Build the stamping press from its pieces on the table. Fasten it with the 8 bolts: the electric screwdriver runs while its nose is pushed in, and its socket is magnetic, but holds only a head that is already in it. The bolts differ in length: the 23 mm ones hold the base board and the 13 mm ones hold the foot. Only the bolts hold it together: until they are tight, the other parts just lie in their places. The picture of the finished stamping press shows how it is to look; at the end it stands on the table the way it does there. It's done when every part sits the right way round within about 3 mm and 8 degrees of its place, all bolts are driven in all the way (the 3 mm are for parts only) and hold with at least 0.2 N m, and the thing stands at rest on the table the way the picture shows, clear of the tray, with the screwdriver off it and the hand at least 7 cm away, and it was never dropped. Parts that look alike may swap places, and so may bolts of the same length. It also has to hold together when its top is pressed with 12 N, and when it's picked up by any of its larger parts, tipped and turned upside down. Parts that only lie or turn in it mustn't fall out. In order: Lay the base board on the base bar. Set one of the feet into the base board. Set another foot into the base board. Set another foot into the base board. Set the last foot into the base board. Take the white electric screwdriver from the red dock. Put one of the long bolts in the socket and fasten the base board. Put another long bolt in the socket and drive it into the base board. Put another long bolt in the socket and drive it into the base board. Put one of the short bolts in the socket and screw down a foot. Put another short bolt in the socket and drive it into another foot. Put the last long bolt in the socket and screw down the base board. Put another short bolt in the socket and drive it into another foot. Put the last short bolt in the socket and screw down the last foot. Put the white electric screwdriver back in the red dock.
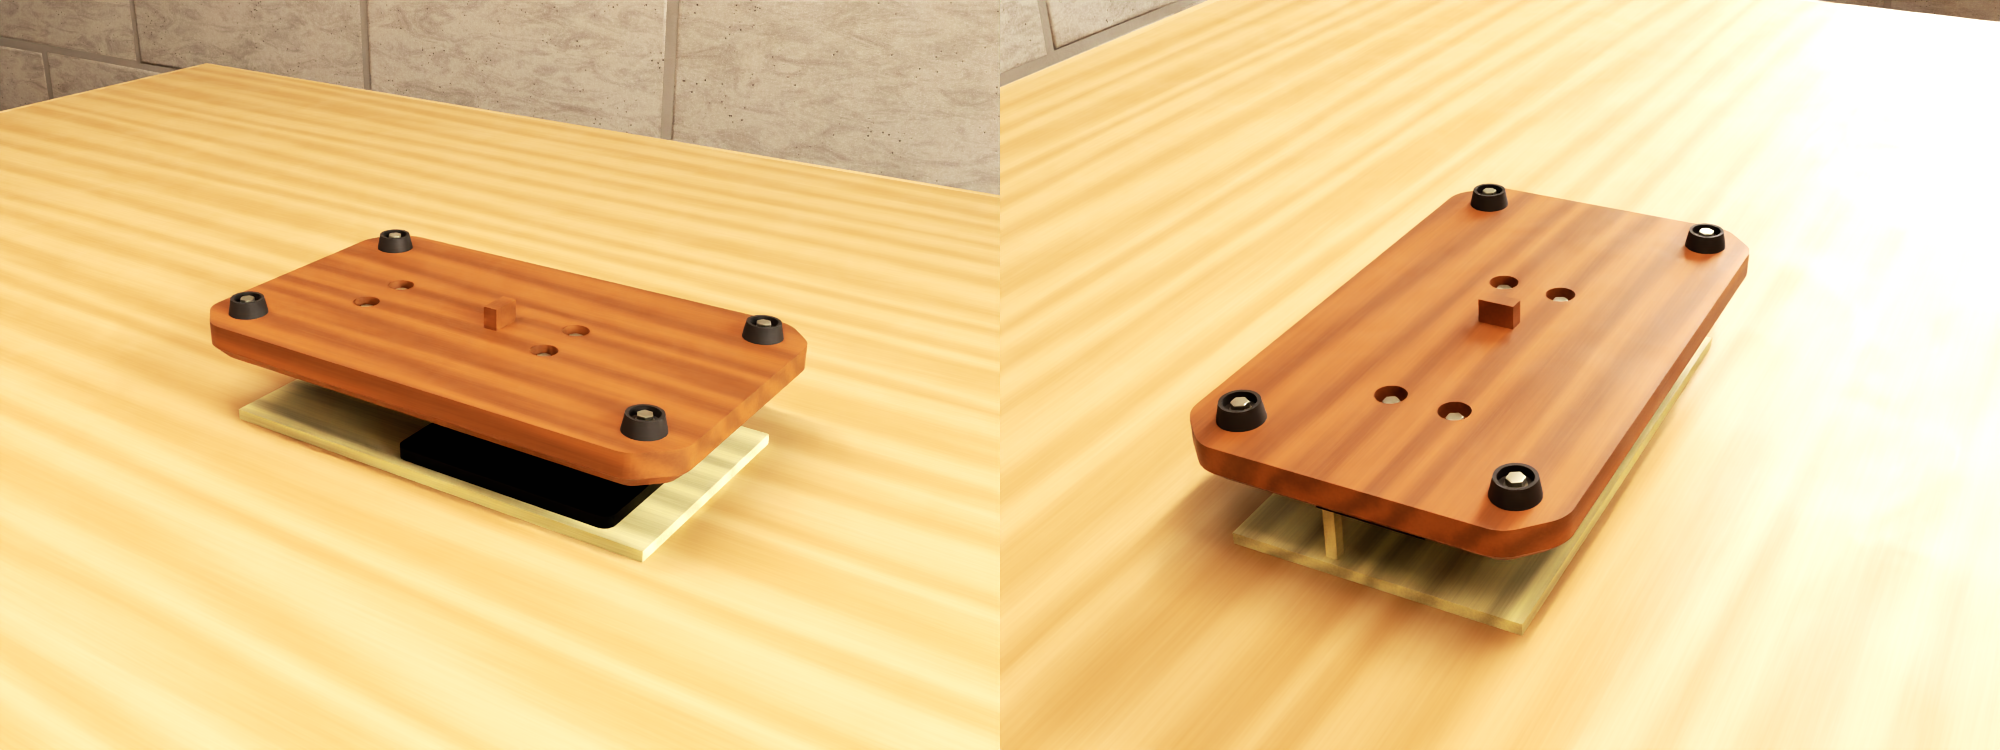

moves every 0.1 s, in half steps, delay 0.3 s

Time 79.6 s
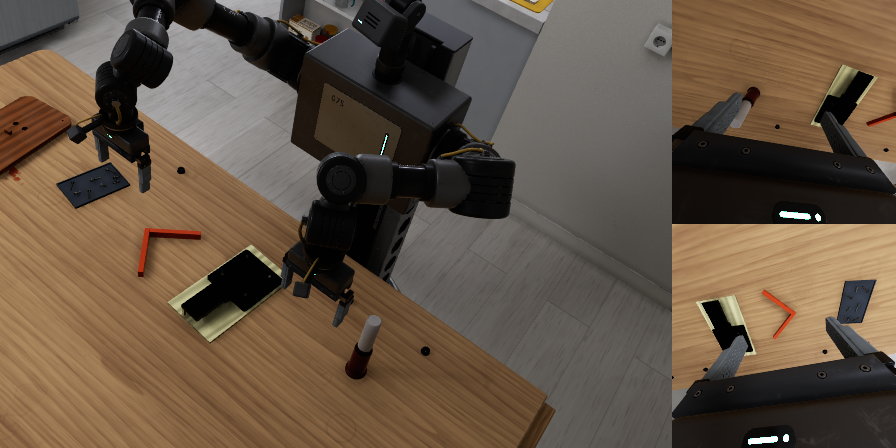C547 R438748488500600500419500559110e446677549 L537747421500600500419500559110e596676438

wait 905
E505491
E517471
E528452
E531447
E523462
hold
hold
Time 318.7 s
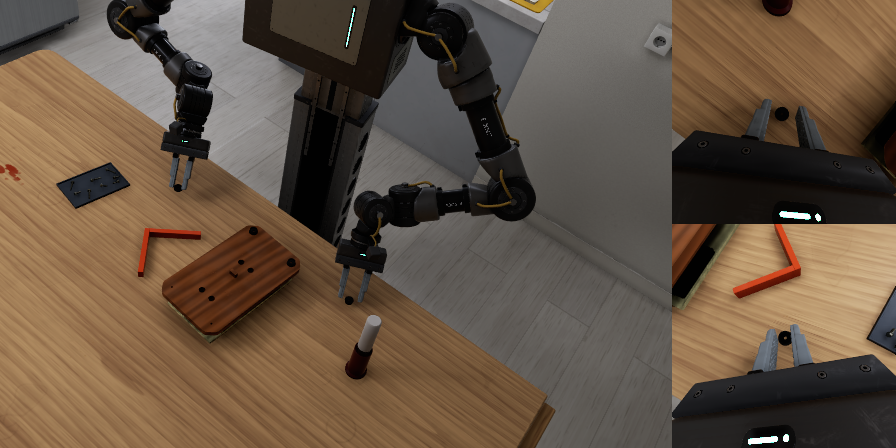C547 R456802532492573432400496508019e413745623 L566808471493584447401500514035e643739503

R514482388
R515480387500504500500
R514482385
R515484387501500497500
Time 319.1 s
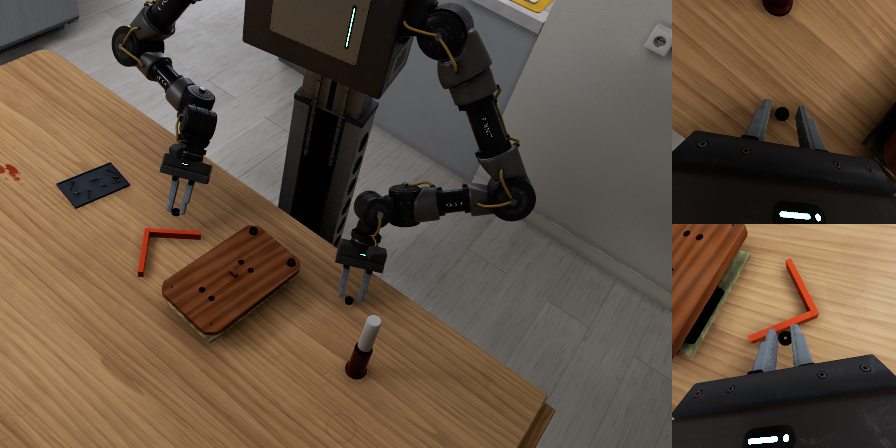C547 R459799509487572432401494512019e420753604 L566808471493584447401500514035e643739503

R516484389
R517484390501498495500e563514424
R518484392501498495500
R516486403502496492500
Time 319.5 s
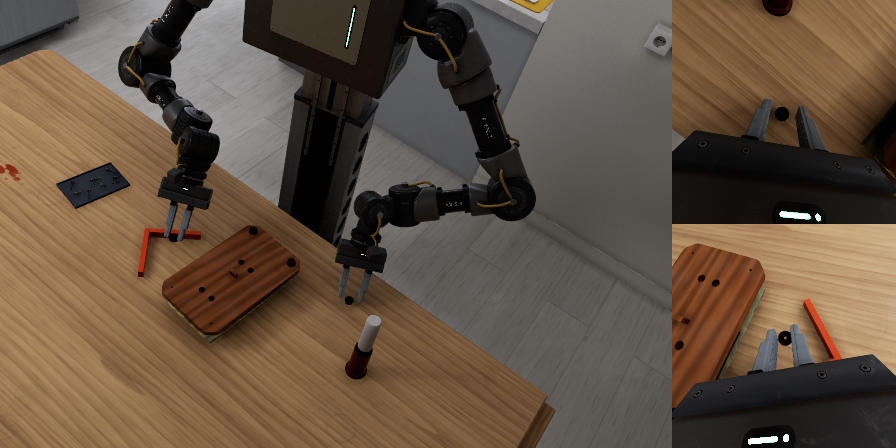C547 R462795486485572433401493514019e428757588 L566808471493584447401500514035e643739503

R514488416500496493500
R509498439501496495500
R507508461
R503518482501498497500
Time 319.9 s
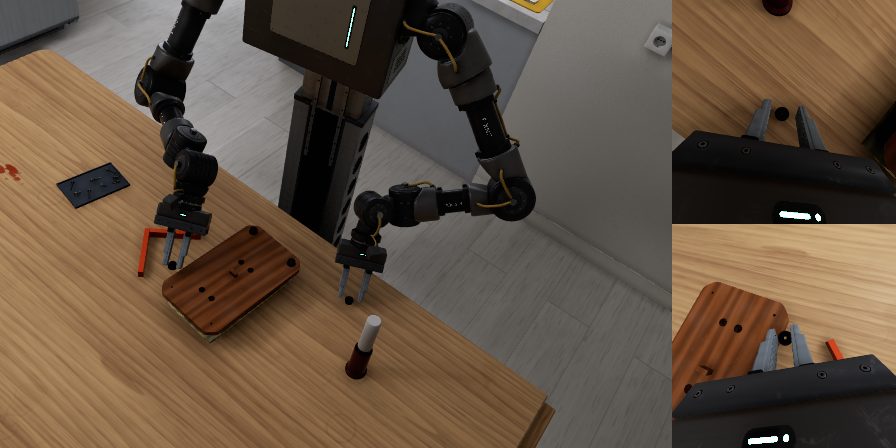C547 R465792465489574433401497513019e440758573 L566808471493584447401500514035e643739503

R500518493
R497512499
hold
hold
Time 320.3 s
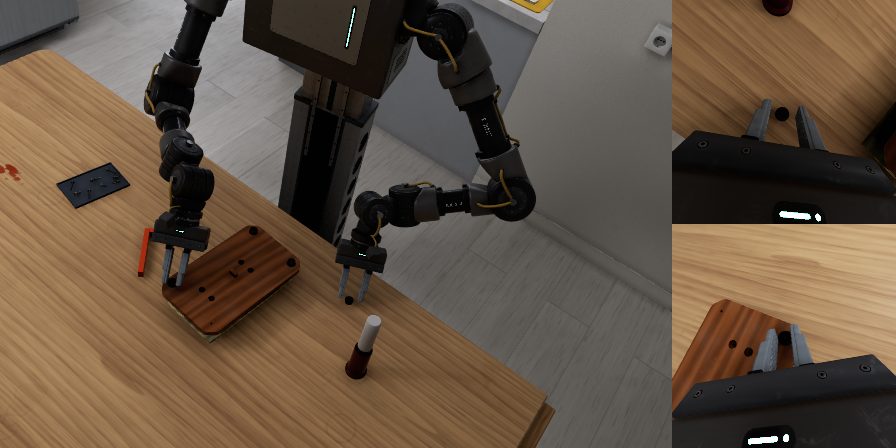C547 R467794456492575434401499511019e446758565 L566808471492584447401500514035e643739503

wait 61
R501502502
R499504503
hold
R498504501500500500515
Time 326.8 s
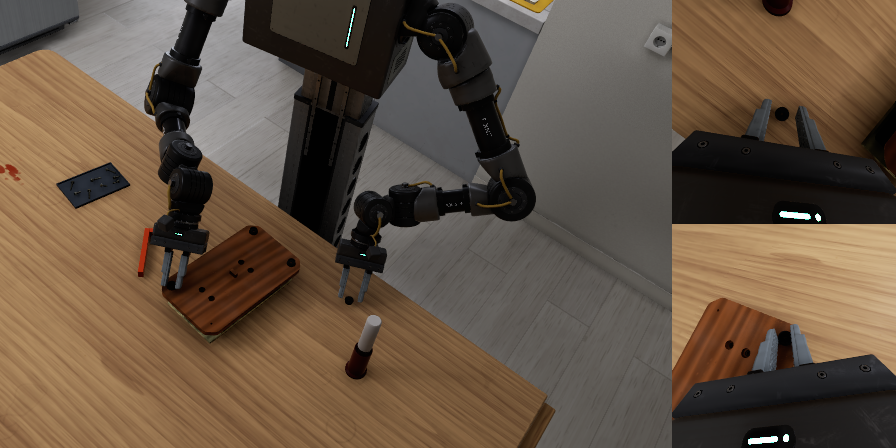C547 R466795456493575434401500511019e446758566 L566808471492584447401500514035e643739503

R500502500500500500512
hold
hold
hold
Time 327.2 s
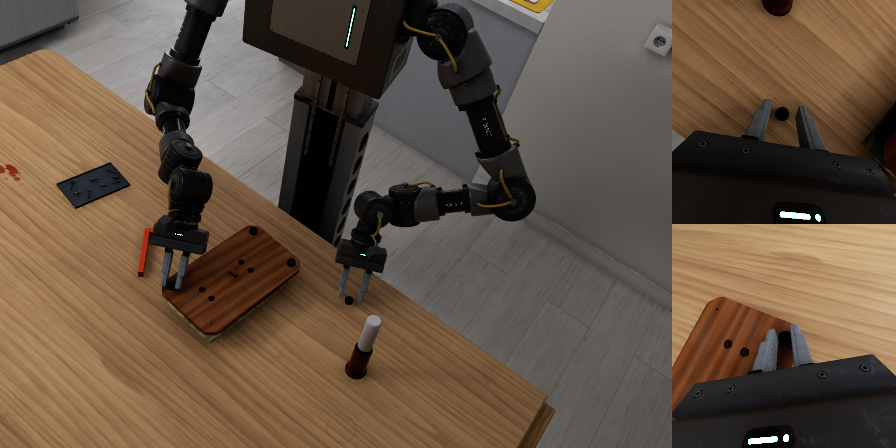C547 R466796456493575434401500511019e446758566 L566808471492584447401500514035e643739503

R500500500
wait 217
L499502498
L499506498
L499510498
L500514500
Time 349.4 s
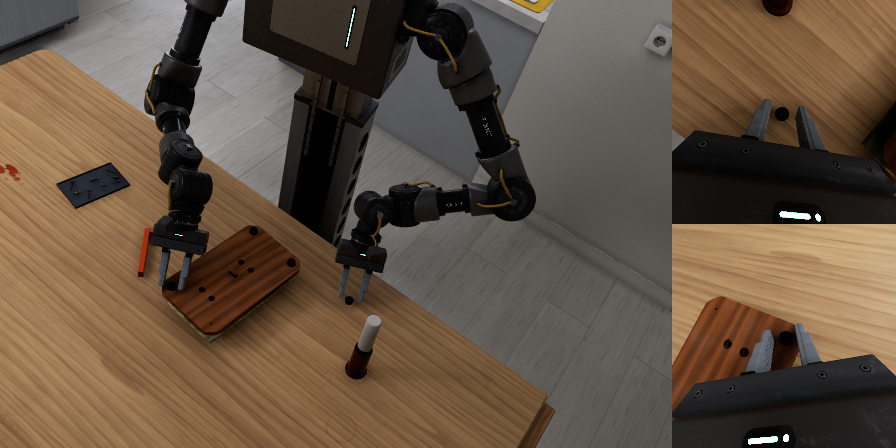C547 R466796456493575434401500511031e446758566 L566808471492584447401500514035e643739503

L500514500
L501512502500500500478
L500508500
hold
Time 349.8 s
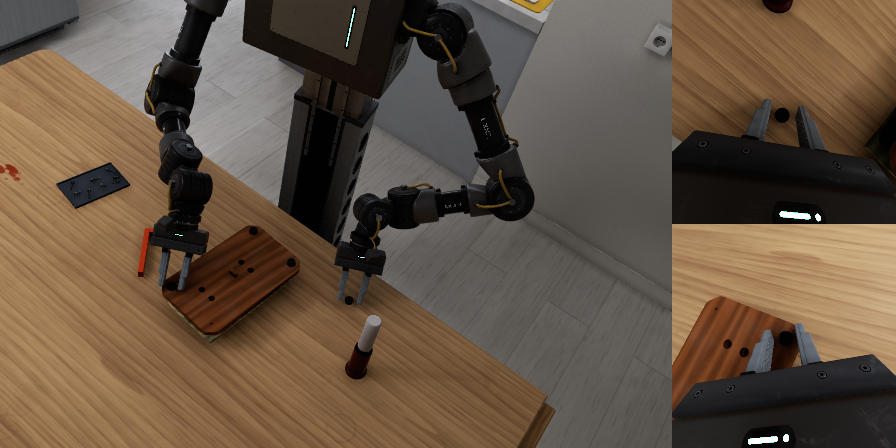C547 R466796456493575434401500511031e446758566 L566810471493584447401500514035e643740504

hold
hold
L501492502
L501480502500500500492
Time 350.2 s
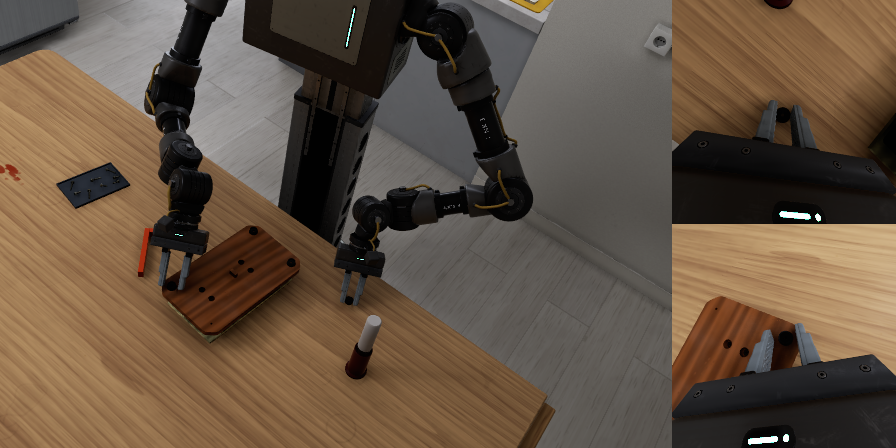C547 R466796456493575434401500511031e446758566 L566812471493584447401500513020e643740505

L494466501500498507500
L484458500499498519500
L467454496502496536500
L454452492504494551500
R500492500 L445454493508494562500
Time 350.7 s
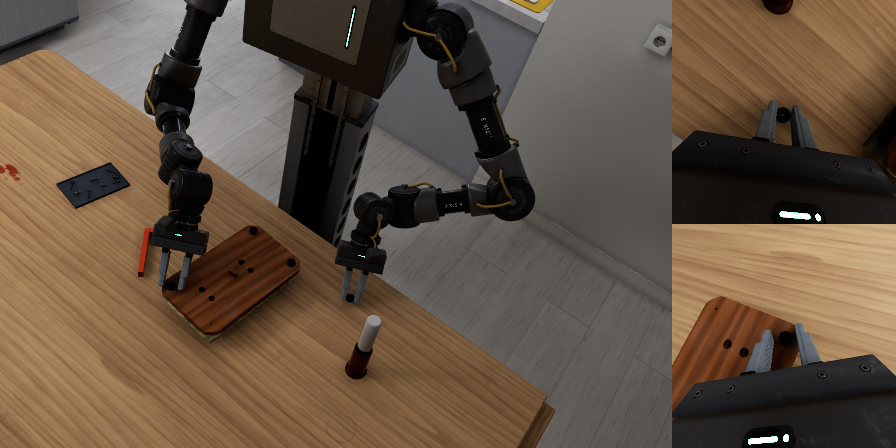C547 R466796456493575434401500511031e446758566 L566808471492584447401498513020e644739504

R500480500 L437456495514496568500
R505462501495498499500 L435460496517496569500e524470489
R512444505487496494505 L435464496520498567500
R524434514472490484500 L436466498524500565500
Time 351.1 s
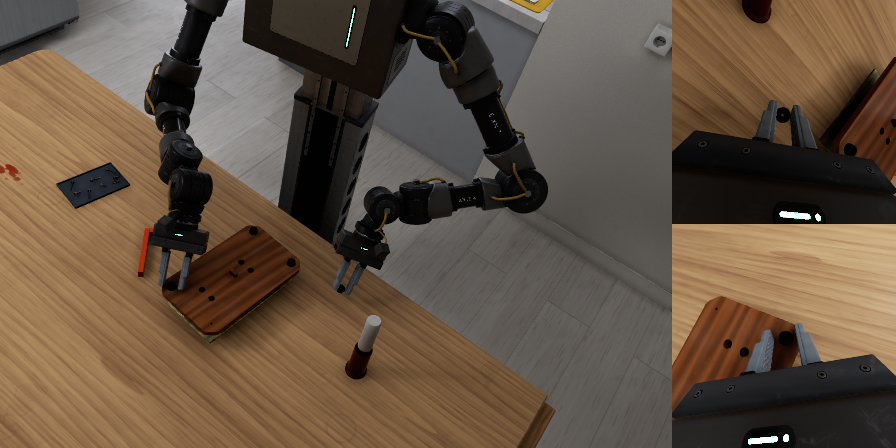C547 R466796456493575434401500511031e446758566 L558799470469579448406468509020e650737509

R539428524459482473503 L435464496525502564500
R550432534452476465500e484520583 L433464497530504564500
R553434536453476463500 L431466496532506563500
R552444534458474460500 L429466493533508562500
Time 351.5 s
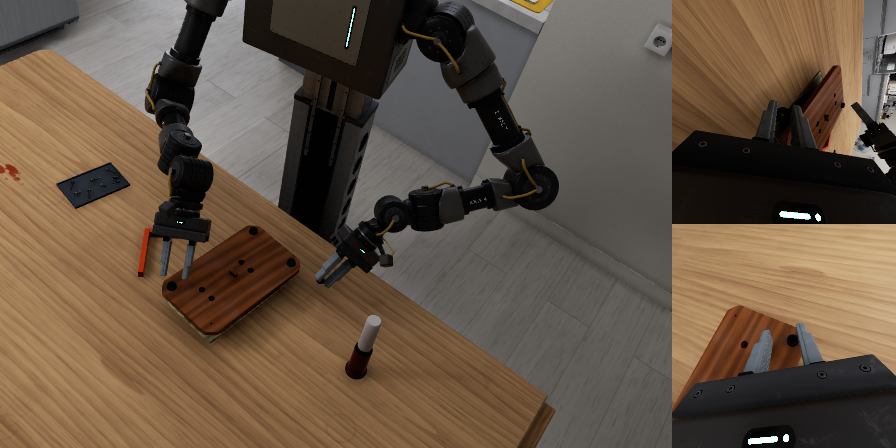C547 R469786457498569427400505507036e445759570 L545792469437564456429430500020e653733507

R556448532463474457500 L429466493534510559500
R557452531469472455500 L427462494536512558500
R560454532473472453500 L425460495538516557500
R559462526477474456500 L422458497539520556500
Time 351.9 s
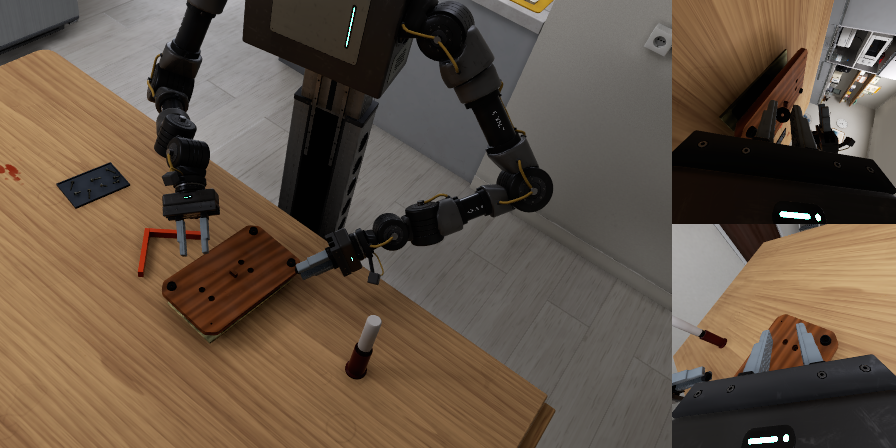C547 R479773463525541412405529487034e443763584 L532785468413540470464408484020e649736506

R557474518481478460504 L422458497537522552500
R548488507488484472500 L427460498534522547500
R537502497495490484500 L439466498528520540500
R526510492499496494497 L453472499520518530500
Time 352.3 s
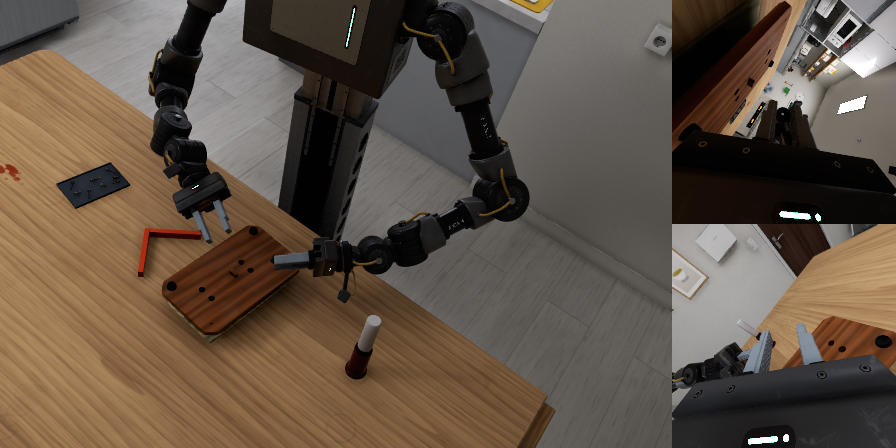C547 R490764469549513414422551464034e443764590 L517777467401508486498408462020e637744505

R518512492 L467478503514512520500
R510508497 L481486504509508511500
R506502499
hold
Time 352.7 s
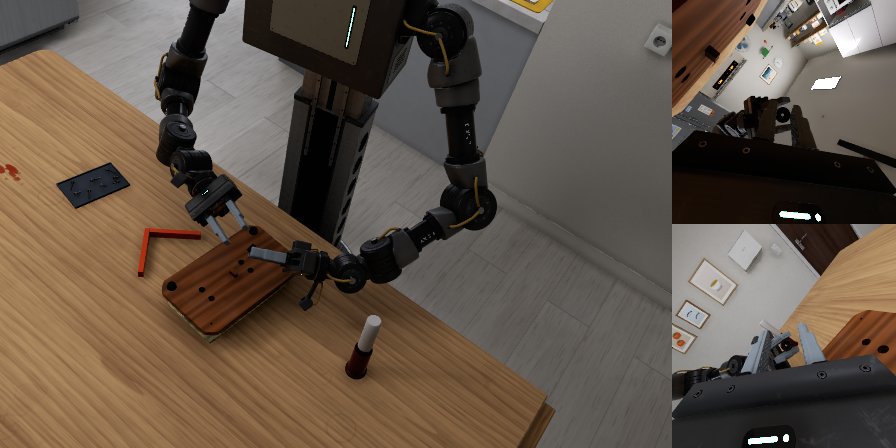C547 R498763469556502417432559455038e447765589 L505771466402482499516419443020e621751502

L500500500
hold
hold
hold
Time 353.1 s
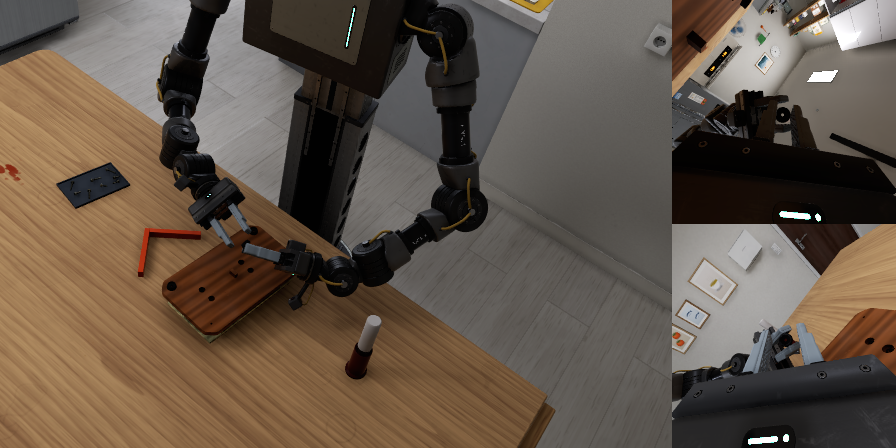C547 R500764469556502417432559455035e448765588 L503769467403477502517422440020e618752502

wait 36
R506502499
R511506498
R512506497
R509506495
R505504497
R503502498
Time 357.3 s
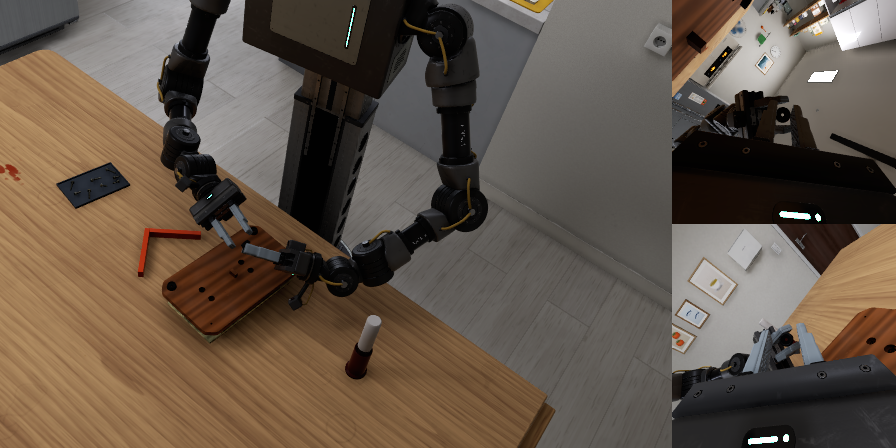C547 R501765469556502417432559455035e449765588 L502769467403477502517422440020e618752502

hold
R500500500
R500500500500500500477
hold
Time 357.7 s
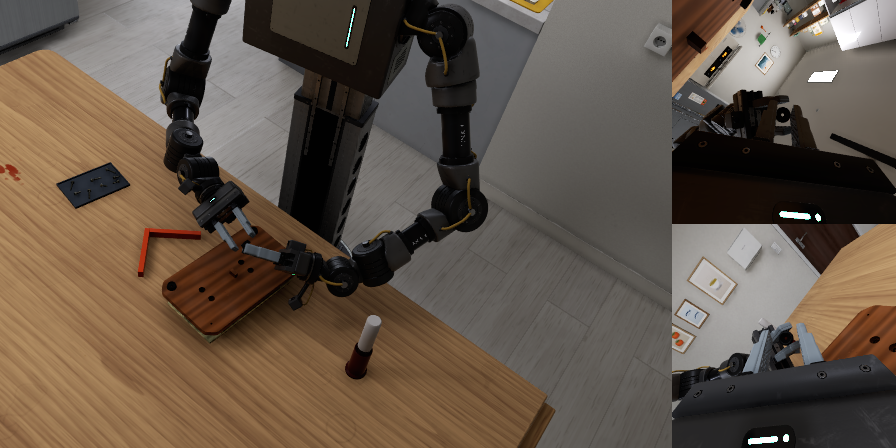C547 R502766468556502417432559455035e450765587 L502769467403477502517422440020e618752502

hold
hold
hold
hold
hold
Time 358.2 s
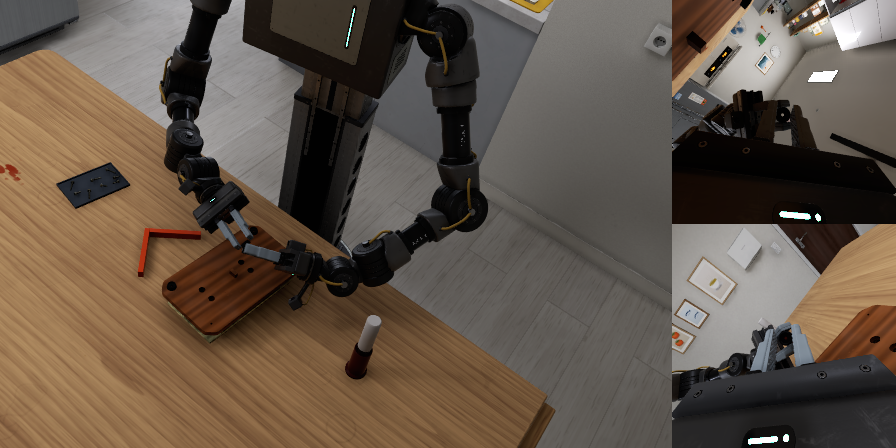C547 R502766468556502417432559456019e450765587 L502769467403477502517422440020e618752502

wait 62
L498500501500500500515
hold
hold
L500500500
hold
L507504496
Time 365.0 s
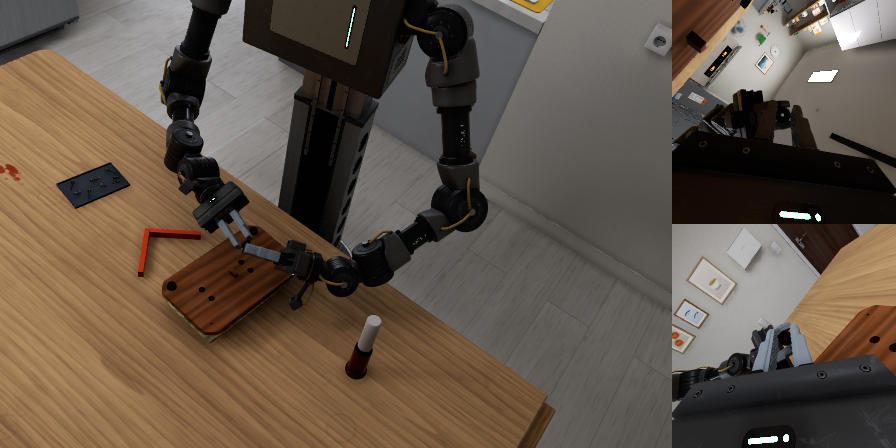C547 R502766468556502417432559455019e450765587 L502769467403477502517422440028e618752502

L515510489
R493496504 L533516481498494501500
R483492507 L554518473496484500505e535498517
R477496500506500506500 L572510472486466496500
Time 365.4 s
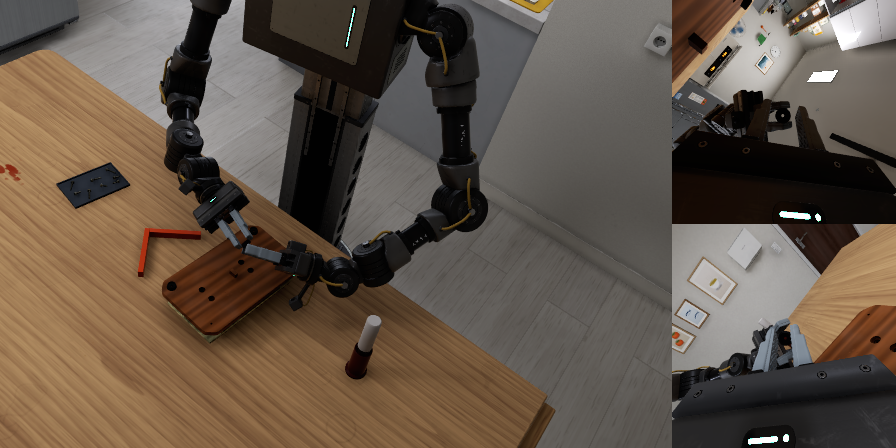C547 R502766468556502417432559455019e450765587 L503769466403477502517422440035e618752502

R474508483512500514500 L583496472476448491509
R478526457520500527500 L588488477467440482500
R481548435530502540500 L588488477463440475504
R484562417538504550500 L584490477459446468500
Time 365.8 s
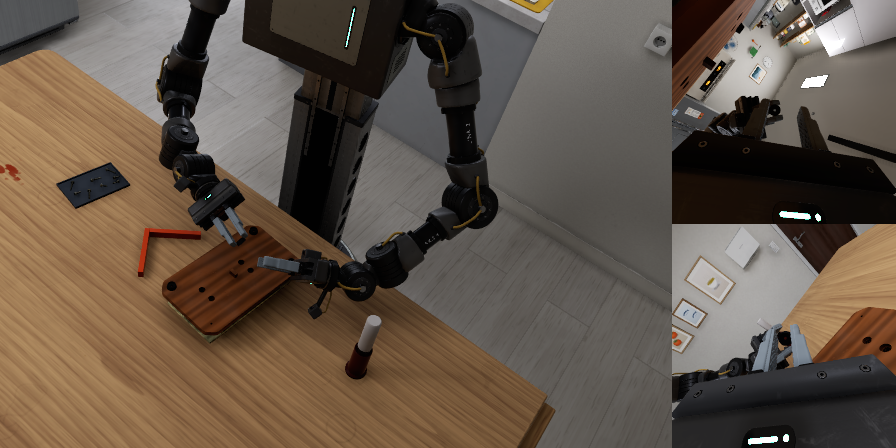C547 R499765468556505417431558457019e448765588 L514772461403478488525418448044e624752505

R486568411540506558500 L579494477457450462505e558476540
R485566414542510564500 L575496477454456457500
R487560422542512564500 L572498481455460454504
R489554433539512559500 L572502481456464452500
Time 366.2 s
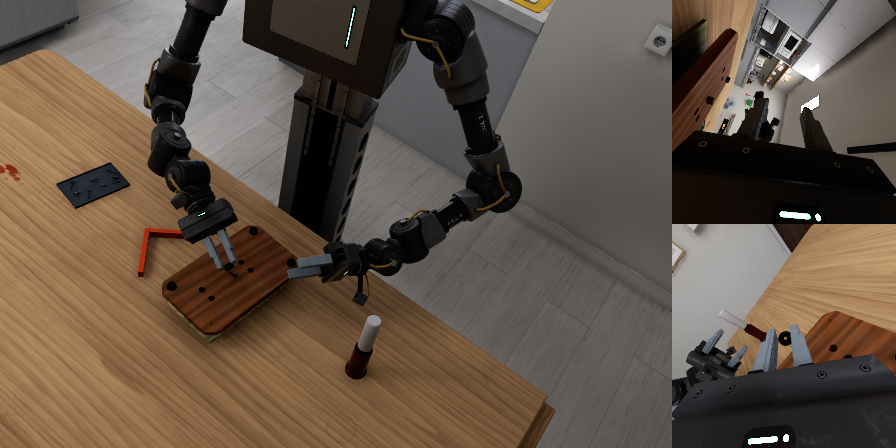C547 R495775455549536421416544469019e444760573 L531770457411488456522404482053e640750519

R488550447535512552500 L570504481457468449503
R488544463527510538500 L566506478455472445500
R491538480516508523500 L561508478456474444500
R496530493506504510500 L559508478455476443500e515490505
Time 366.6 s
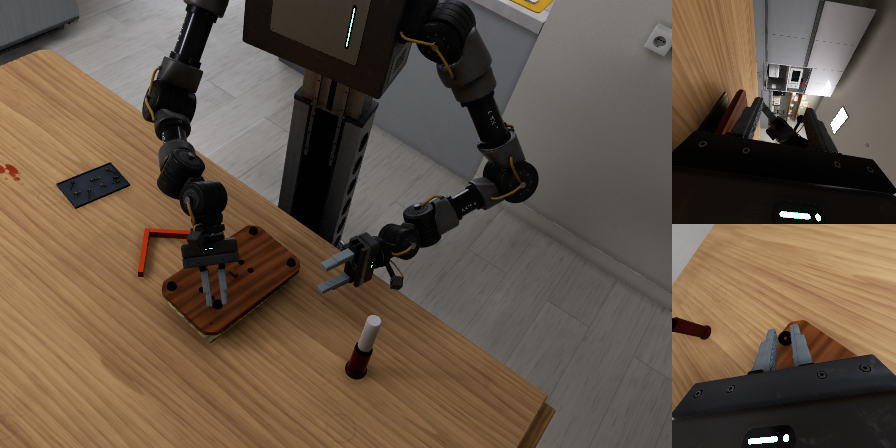C547 R493787439521571433402513483019e449749549 L546770453423498436491402515060e649745524

R498522501 L556510477457480442500
R498512501500500500500 L554512473458482439500
L551514473458482439500
L549516469458482439500
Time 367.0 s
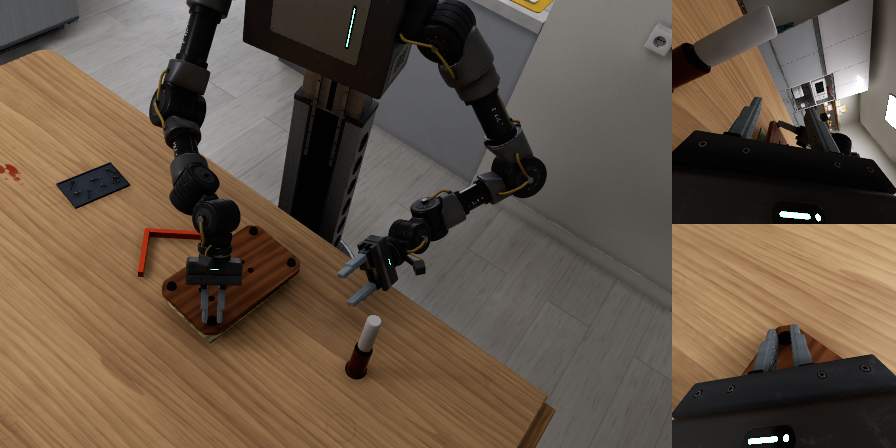C547 R491794436507579439401499488019e456742538 L558771448436504423451421537060e653742527

L545516467460484440500
L539516464465486444500
L529516462469488451500
L516514463479492464500
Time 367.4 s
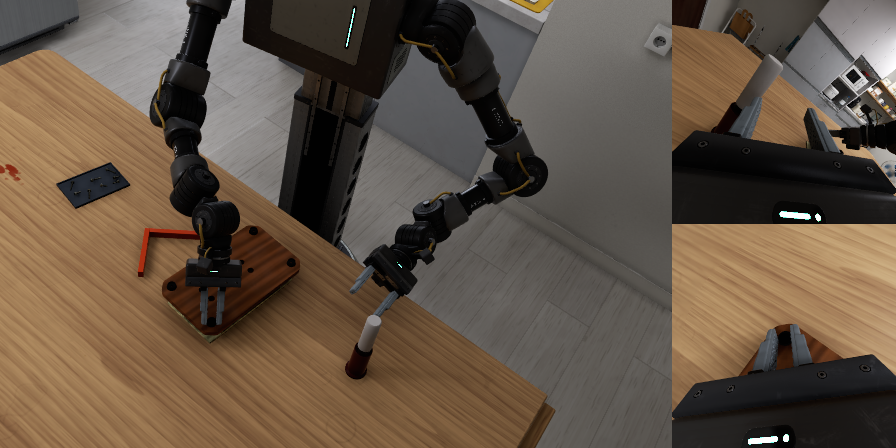C547 R491795436507579440401499488019e456742538 L569774442447505415421462547060e654742527

L504510467487496477500
R500500500 L499504478494498490500
hold
hold
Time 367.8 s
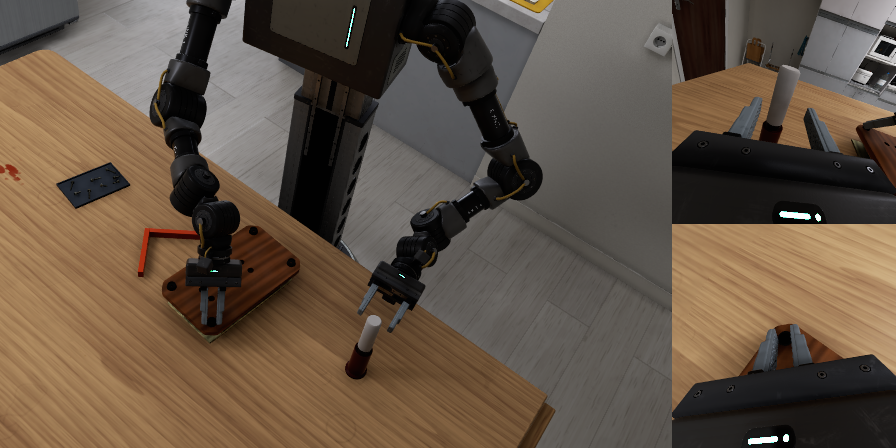C547 R491795436507579439401500488019e456742538 L574777435455504411411497545060e651744526

hold
hold
hold
hold
hold
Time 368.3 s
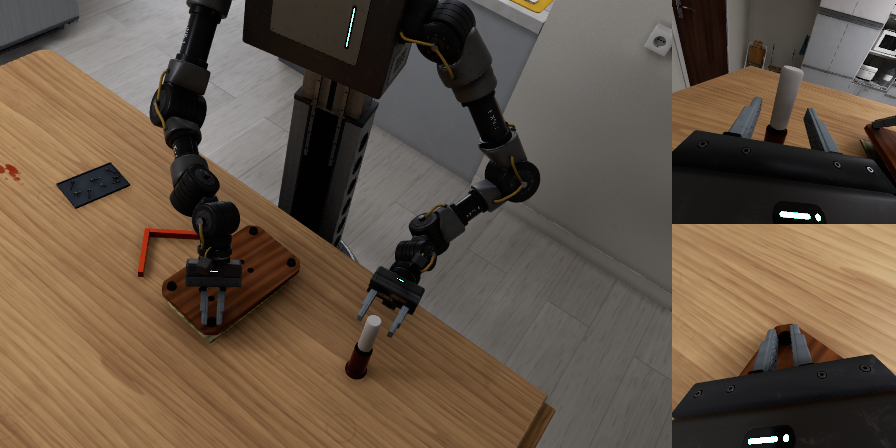C547 R491795436507579439401500488019e456742538 L573778433455503411411500545060e650744524

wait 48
R500502500
R500504500
hold
R500502500500500500514
R500502500500500500512
hold
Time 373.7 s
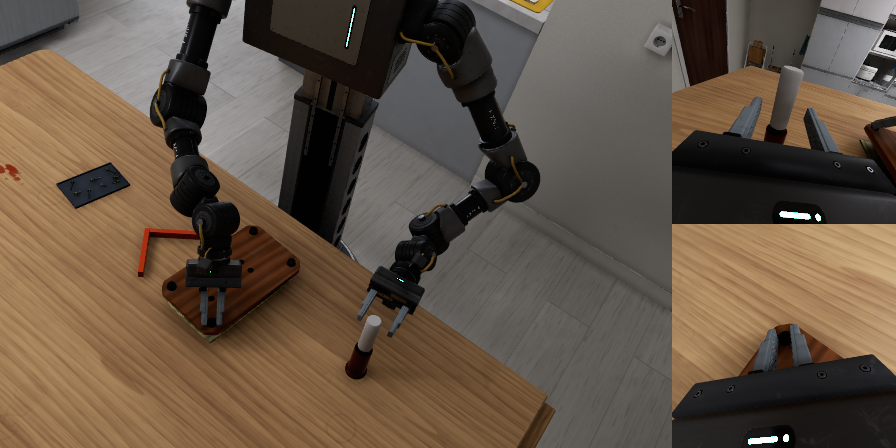C547 R491796436507579439401500488019e456742538 L573778433455503411411500545060e650744524

hold
hold
hold
hold
